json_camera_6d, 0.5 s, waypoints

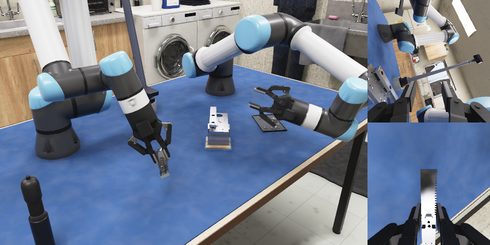R -67 88 932, 38 86 34, 92 -40 -2, 23. L 237 -76 1056, -92 -35 18, 29 -91 -30, 42. Camera 592, -1 -90 -44
{"right": {"position": [-0.067, 0.088, 0.932], "rotation": [-0.115, -0.319, 0.941, 0.916, -0.399, -0.024], "gripper": 0.023}, "left": {"position": [0.237, -0.076, 1.056], "rotation": [-0.265, 0.224, -0.938, 0.289, -0.909, -0.299], "gripper": 0.042}}

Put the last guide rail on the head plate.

{"right": {"position": [0.055, -0.025, 1.020], "rotation": [0.090, -0.251, 0.964, 0.631, -0.734, -0.250], "gripper": 0.000}, "left": {"position": [0.209, -0.078, 1.041], "rotation": [-0.266, 0.269, -0.926, 0.285, -0.896, -0.342], "gripper": 0.042}}
